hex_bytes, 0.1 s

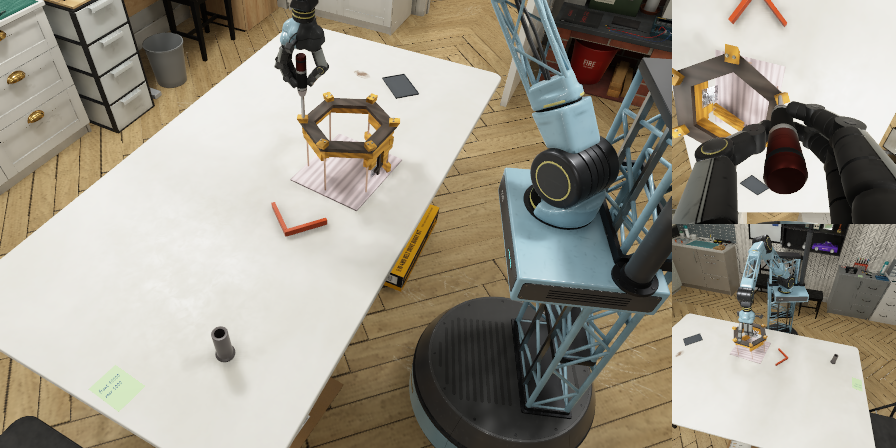R -93 815 1326, -5 100 2, -91 -6 40, 14, tips 0 -23 174, 30 11 175, 0 14 177, -30 95 176. Base. Camera 1154, 0 73 68, 100 0 0

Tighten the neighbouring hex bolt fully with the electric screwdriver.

8017FF80B800800800FEF800800800800800800800800800800800800800800800
